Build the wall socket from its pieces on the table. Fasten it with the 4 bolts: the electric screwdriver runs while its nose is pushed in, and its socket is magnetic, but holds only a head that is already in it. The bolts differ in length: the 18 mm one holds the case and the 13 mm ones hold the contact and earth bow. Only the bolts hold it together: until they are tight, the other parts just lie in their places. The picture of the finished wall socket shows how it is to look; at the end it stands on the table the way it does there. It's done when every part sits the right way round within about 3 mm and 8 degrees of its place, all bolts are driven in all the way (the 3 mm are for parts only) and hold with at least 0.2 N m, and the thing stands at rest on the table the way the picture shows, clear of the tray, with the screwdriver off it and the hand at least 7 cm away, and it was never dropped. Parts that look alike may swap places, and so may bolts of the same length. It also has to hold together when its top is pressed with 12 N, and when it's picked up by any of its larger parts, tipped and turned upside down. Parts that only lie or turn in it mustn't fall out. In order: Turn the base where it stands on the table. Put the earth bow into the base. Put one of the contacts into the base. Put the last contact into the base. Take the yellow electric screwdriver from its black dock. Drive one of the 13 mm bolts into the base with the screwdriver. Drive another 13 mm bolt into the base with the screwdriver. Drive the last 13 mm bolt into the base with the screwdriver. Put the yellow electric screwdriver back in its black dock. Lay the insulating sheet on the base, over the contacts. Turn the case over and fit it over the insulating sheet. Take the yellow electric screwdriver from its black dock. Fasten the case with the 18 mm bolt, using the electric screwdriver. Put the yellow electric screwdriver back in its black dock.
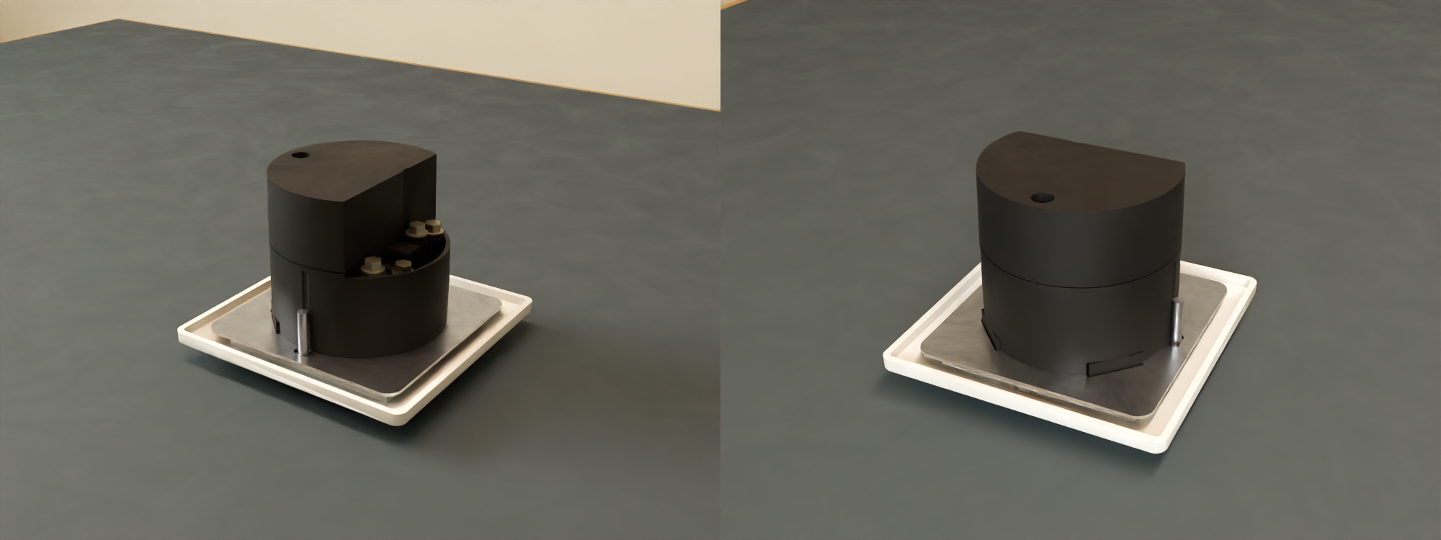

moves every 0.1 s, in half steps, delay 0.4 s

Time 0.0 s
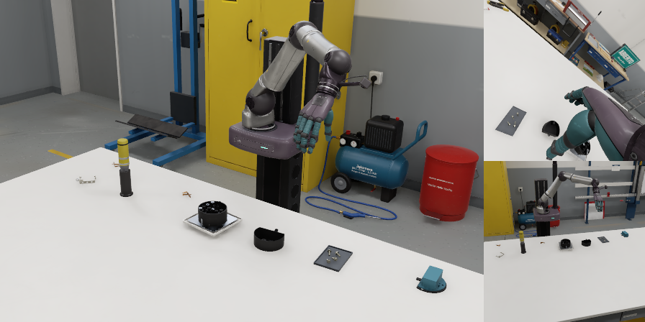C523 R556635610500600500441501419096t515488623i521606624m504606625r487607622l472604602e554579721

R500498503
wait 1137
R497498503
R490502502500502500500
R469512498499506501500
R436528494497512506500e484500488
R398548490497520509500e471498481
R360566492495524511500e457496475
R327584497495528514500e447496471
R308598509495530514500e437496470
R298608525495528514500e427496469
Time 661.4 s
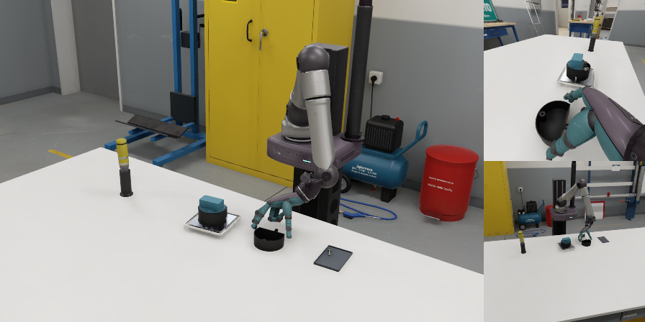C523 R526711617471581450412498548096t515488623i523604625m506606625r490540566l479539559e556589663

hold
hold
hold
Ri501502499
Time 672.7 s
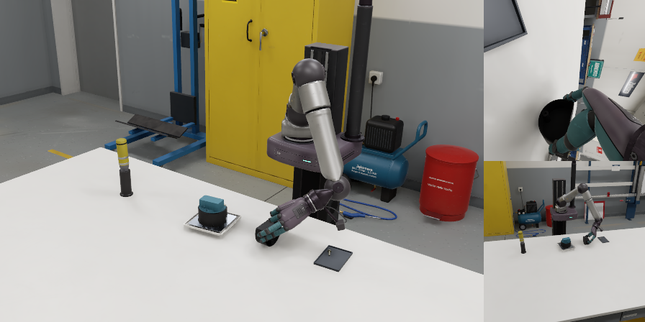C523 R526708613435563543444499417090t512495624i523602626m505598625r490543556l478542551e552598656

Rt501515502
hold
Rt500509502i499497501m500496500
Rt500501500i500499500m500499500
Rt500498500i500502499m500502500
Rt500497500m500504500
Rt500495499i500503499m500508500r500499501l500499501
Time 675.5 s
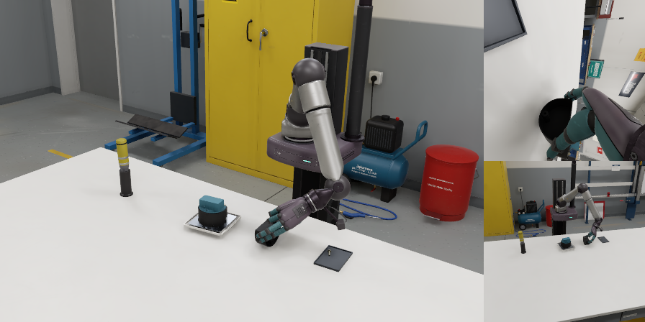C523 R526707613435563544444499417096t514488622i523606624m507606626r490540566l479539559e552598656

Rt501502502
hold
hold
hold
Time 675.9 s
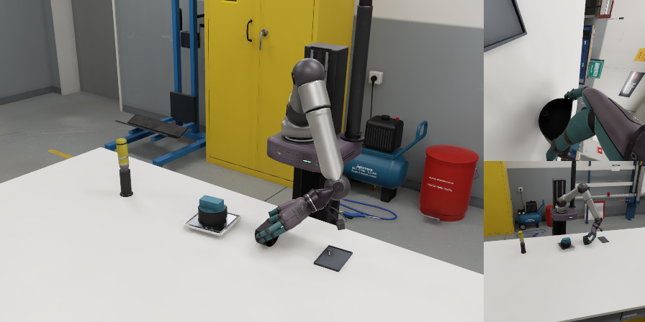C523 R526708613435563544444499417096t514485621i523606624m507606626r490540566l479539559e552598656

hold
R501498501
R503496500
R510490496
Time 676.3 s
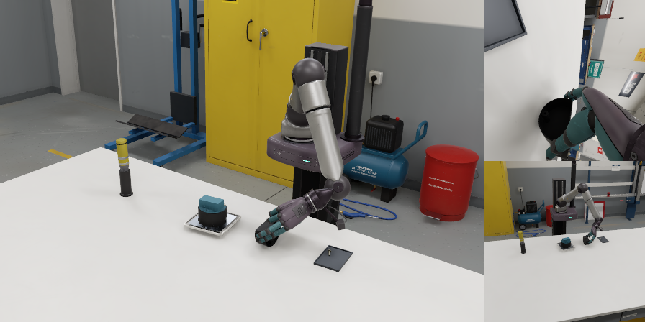C523 R526708613435563544444499417096t516488623i523606624m507606626r490540566l479539559e552598656

R514484491499500499500
R518476490497500494500
R517474491493500490500
R510472496487500482500
R501476501482500475500
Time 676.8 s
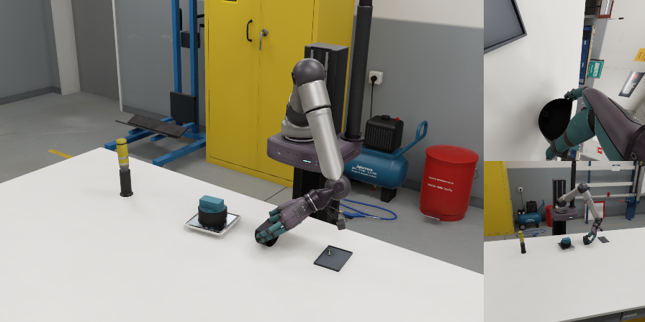C523 R526707613435563544444499417096t516488623i523606624m507606626r490540566l479539559e552597656

R492476509478500468500
R485480513475500462500
R482482516472502460500
R479484516471502458500
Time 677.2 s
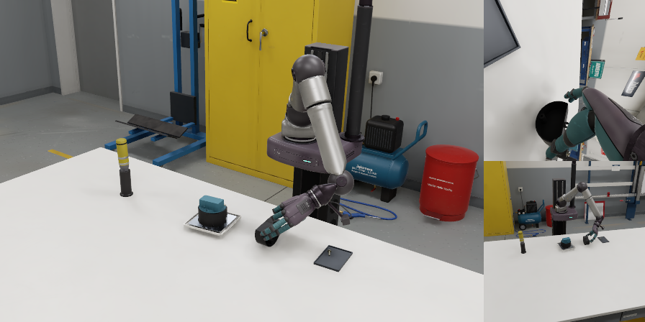C523 R529704611438567541444499417096t516488623i523606624m507606626r490540566l479539559e552594659

R479484516471502458500
R478486517471500458500
R478486520471500458500
R479486519471500458500
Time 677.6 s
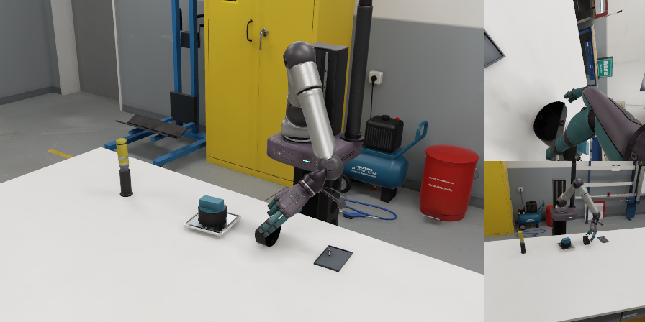C523 R528701612453582532443499418096t516488623i523606624m507606626r490540566l479539559e545586668

R479486519471500458500
R478488517471500458500
R476490519471502458500
R478490520471502458500
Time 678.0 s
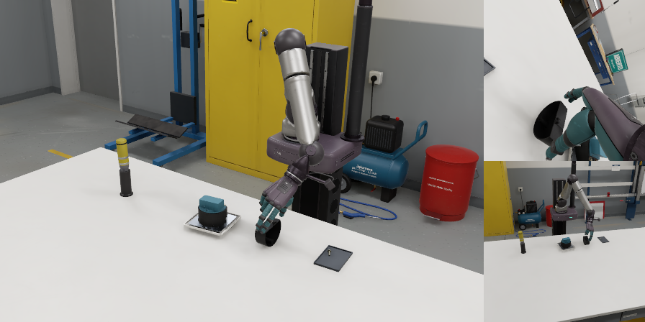C523 R526700613473595517443499418096t516488623i523606624m507606626r490540566l479539559e539578679

R478492520472502457500
R479494522474500458500
R478494520474500458500
R479492519471500458500
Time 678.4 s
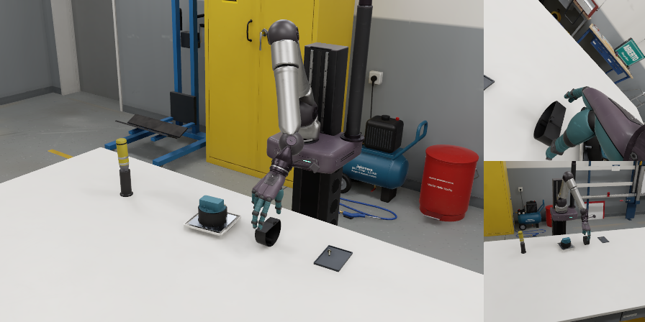C523 R523698615496600501442499418096t516488623i523606624m507606626r490540566l479539559e534574688

R478490517469500457500
R478490517468502458500
R478494515471502461500
R483502512472502465500
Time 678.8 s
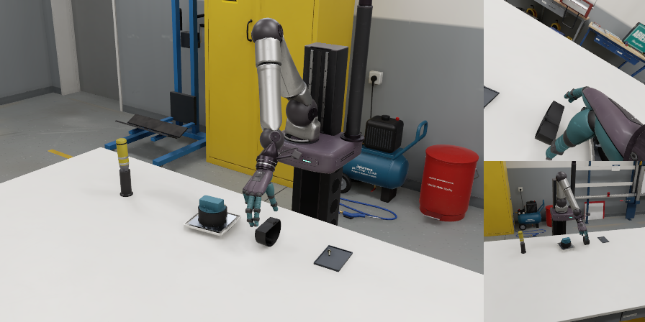C523 R520697618519597487442500419096t516488623i523606624m507606626r490540566l479539559e519575698

R487512507478500471500
R494520503483500478500
R500524500
R504524498
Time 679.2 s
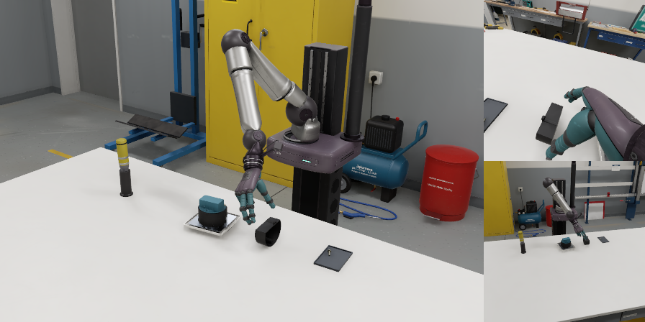C523 R518696620540587472441501419096t516488623i523606624m507606626r490540566l479539559e494588716

R506518500
R504510501499500499500
hold
R501500501
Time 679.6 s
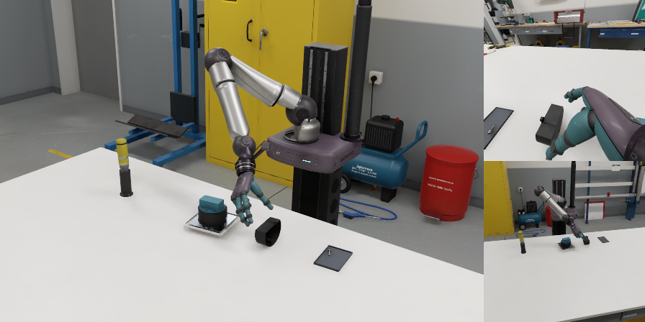C523 R517698620551577463441500419096t516488623i523606624m507606626r490540566l479539559e481606728

hold
hold
hold
hold
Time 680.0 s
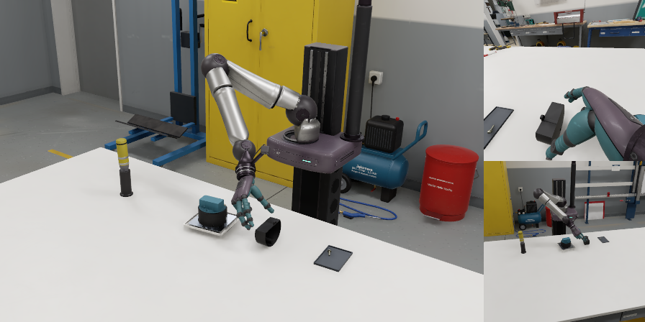C523 R517700620552576462441500419096t516488623i523606624m507606626r490540566l479539559e479610728

Re510480487
Re516468477
Re523458470
Re523458470
Re525460468
Re528460468
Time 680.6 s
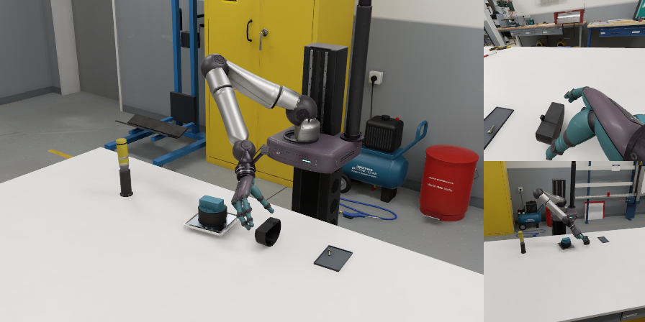C523 R517700620552576462441500419096t516488623i523606624m507606626r490540566l479539559e479609728

Re529460467
Re532460464
Re534460461
Re540458458
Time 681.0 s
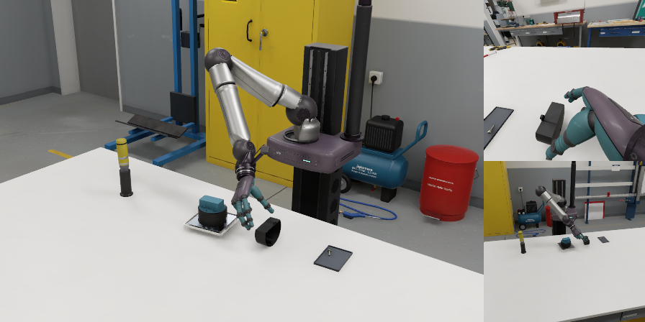C523 R517700620552576462441500419096t516488623i523606624m507606626r490540566l479539559e482603723

Re546456452
hold
Re528476471
hold
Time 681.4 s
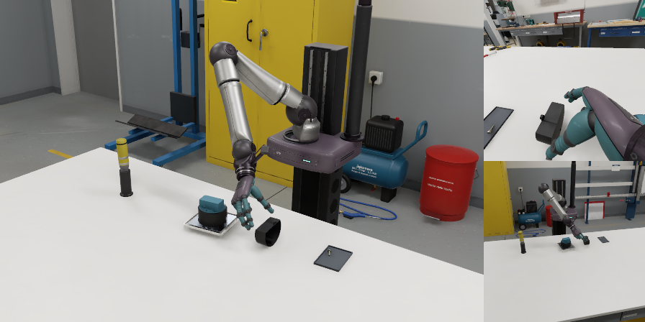C523 R517700620552576462441500419096t516488623i523606624m507606626r490540566l479539559e487596718

hold
hold
hold
hold
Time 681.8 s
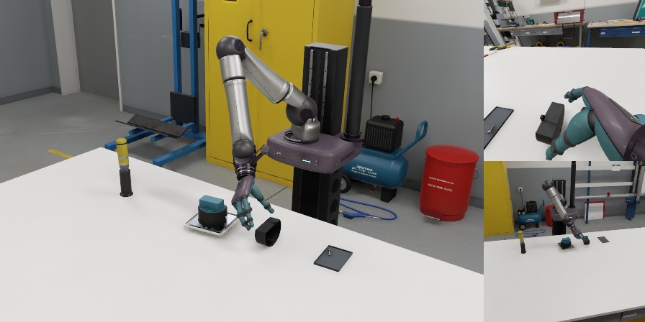C523 R517700620552576462441500419096t516488623i523606624m507606626r490540566l479539559e493591712

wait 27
R501500499501500499500
R503504497503498497500
R505510491506498494500
R507518490505496491500
R511522486505496491500
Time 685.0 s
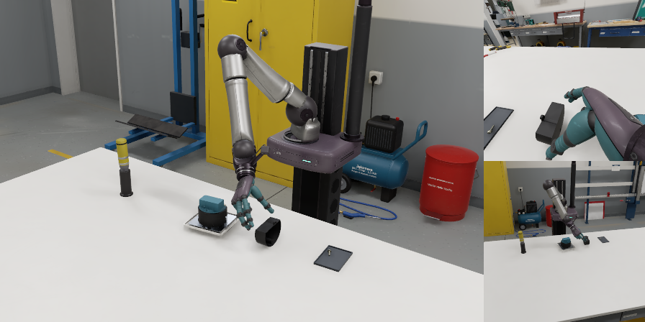C523 R517700620552576462441500419096t516488623i523606624m507606626r490540566l479539559e494590711

R514526486505496491500
R517524488
R515522490
R514518494
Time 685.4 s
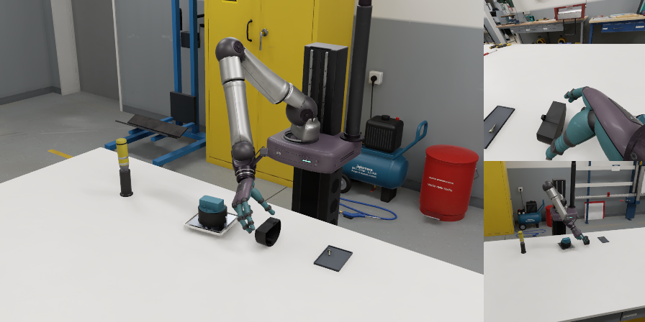C523 R518702618555575465443504418096t516488623i523606624m507606626r490540566l479539559e492592710

R511512494
hold
hold
R501500501
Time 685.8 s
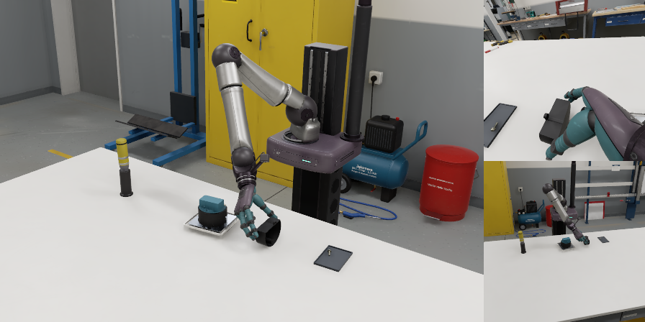C523 R521706616558574467444508418096t516488623i523606624m507606626r490540566l479539559e489597707

hold
hold
R501498501500498500500
hold
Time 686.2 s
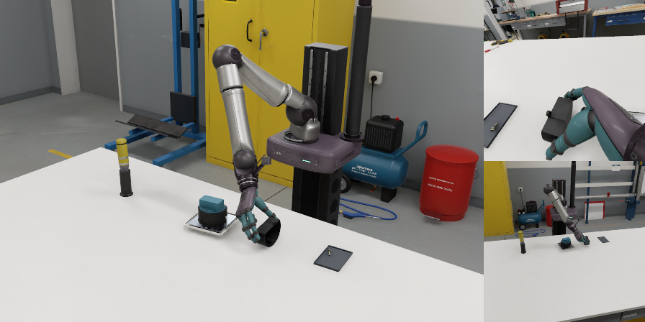C523 R522708615558574467444508418096t516488623i523606624m507606626r490540566l479539559e490597705

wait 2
Rt499504501i500497501m500498499
Rt499507502i500490502m500496500
Rt500507501m500495500
Rt500501500i500498500m500495500
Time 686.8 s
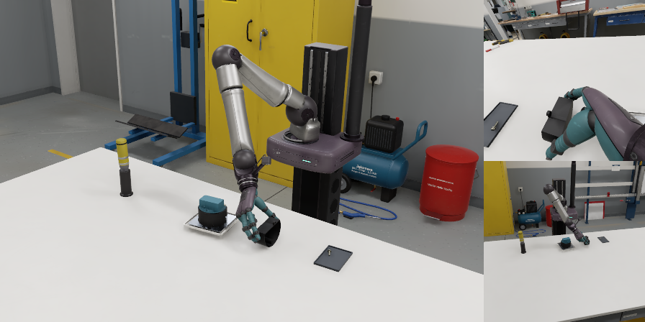C523 R522708615558574468444508417096t516488623i523606624m507606626r490540566l479539559e490597705

Ri500500501m500495500
Ri500497501m499500500
Rt500507502i500493501m500498500r500500499l500501499
Rt500514503i500490501m500494500r500500497l500500498
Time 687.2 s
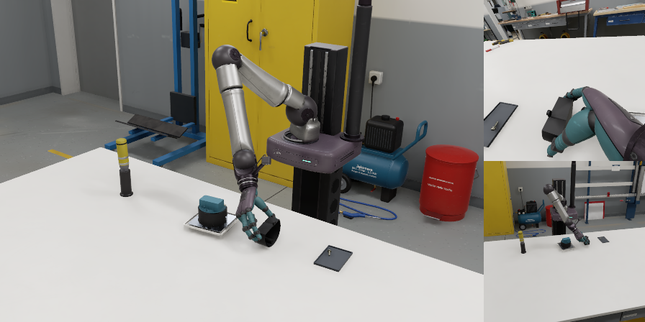C523 R522708615558574468445508417095t515491624i524601625m507602625r490540566l479539559e490598705

Rt500518503i500491501m500492500l501500497
Rt500516503i499491502m500493501r500500497l501500497
Rt500517503i499488501m500490500r500500497
Ri499487501r500500497l500500498
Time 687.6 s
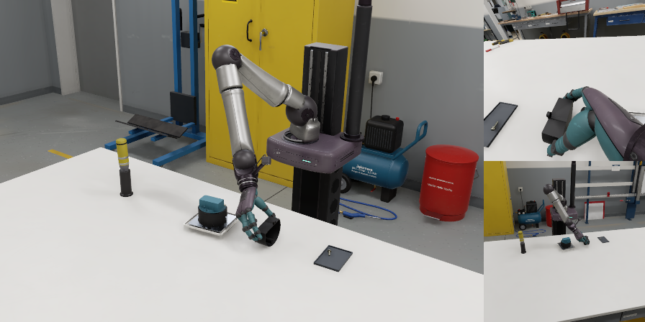C523 R522708615558574468445508417092t515492624i524598626m506600625r490540566l479539559e490598705

Rr500500497l500500498
R501496501i499488501r500500497l500501498
R501488501l500501498
R501478501r499501498l500501498
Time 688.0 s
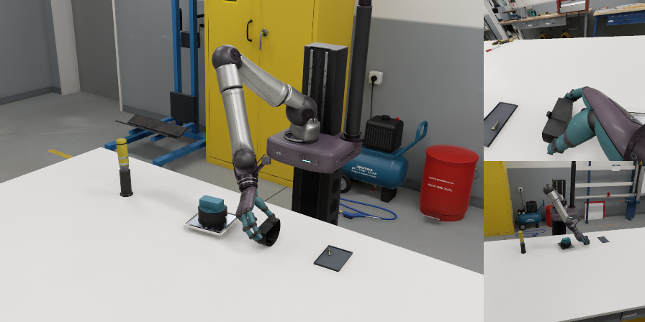C523 R522707615559574468445508417089t515494625i524598625m506599625r491540562l479539555e490597705

R501472501
R500470503r500501498l500501499
R500476503r500501499
Rl500501499
Rt501517502r500501499
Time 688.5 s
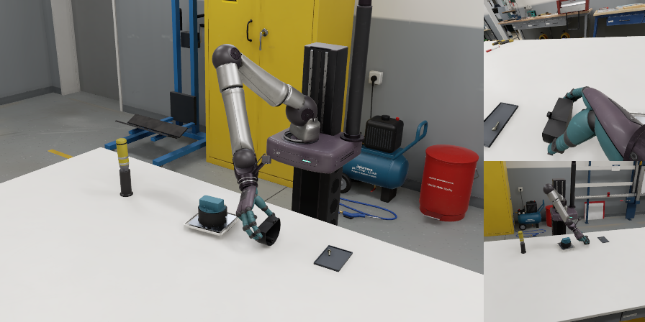C523 R522707615558574468445508417089t515494625i524598625m506598625r491540558l479540553e490597706

Rr500501499
R501498501r500502499
Ri499488501
Rt501515503
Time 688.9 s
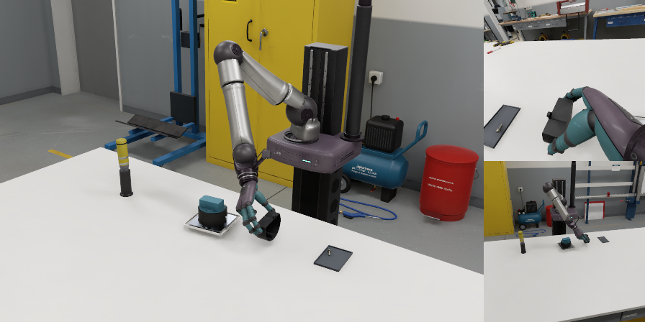C523 R522702616558575468444508417089t515494625i524598625m506598625r490541557l478541551e491594709

hold
hold
hold
hold
hold
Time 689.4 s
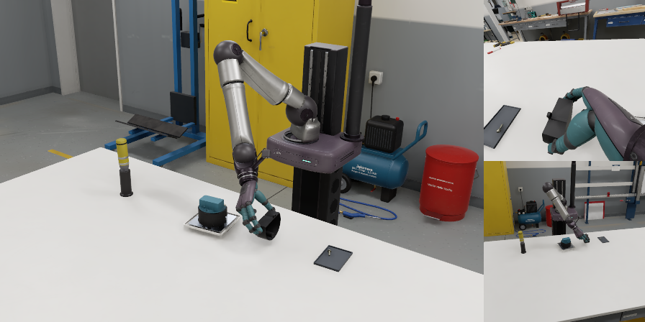C523 R522702615558574468445508417088t515494625i524597625m506598625r490543556l478542551e491594709

hold
hold
hold
hold
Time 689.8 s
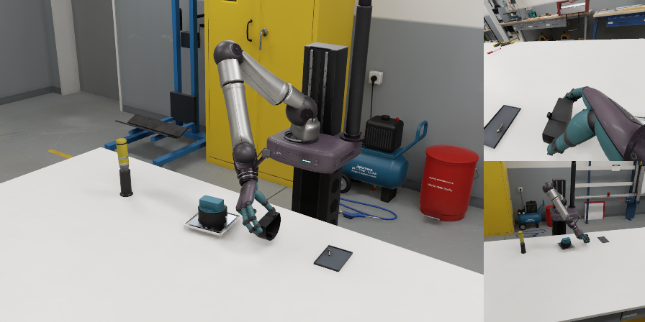C523 R522702615558574468445508417089t515493625i524597625m506598625r490543556l478542551e491594709

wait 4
Rt501516503
R499494501499500501500
R499486501499500504500
R492474503497496509500
R485464505495492514500
R475454506492488523500
R466448509489484531500t500516503
R461446509488480536500
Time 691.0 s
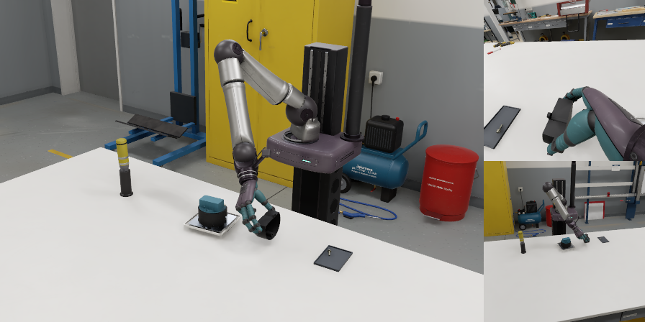C523 R521701615558575467444507417089t515493625i524597625m506598625r490543556l478542551e491594709

R458448509488478538500
R456452511487478540500
R458456512488478541500i499488502
R459460514488476541500
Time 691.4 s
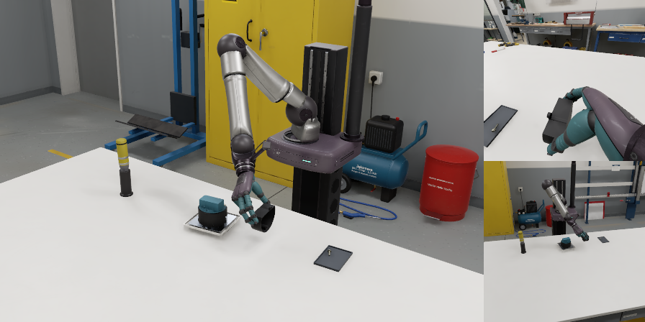C523 R517694616550581468450496413089t515493625i524597625m506598625r490543556l478542551e494590714

R461464515488476541500
R461466515490476540500m500492500
R464468515490476540500
R466472515491474538500
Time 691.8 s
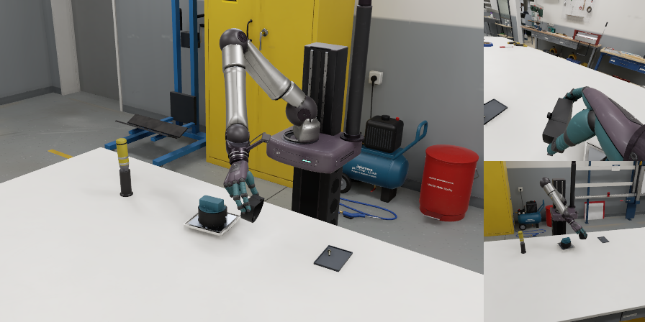C523 R510687618535588468464481409089t515493625i524597625m506598625r490543556l478542551e495587722

R468476516491474538500e433600599
R466476518491474538500e419640611
R465474519490474540500e433642602
R468474519490474540500
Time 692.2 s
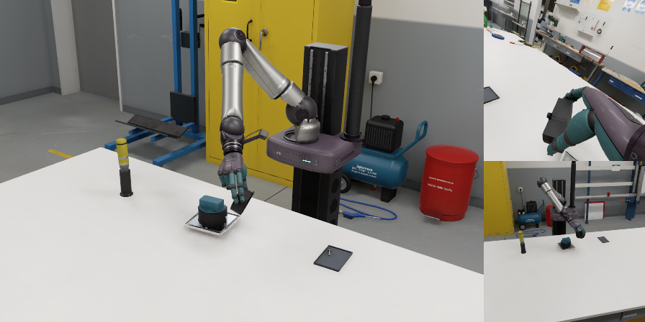C523 R503682620519592466483469407089t515493625i524597625m506598625r490543556l478542551e494587731

R469478521490474540500
R472482520491472538500t500515502
R474486522491472538500
R475488523492470537500i499487501m500491500
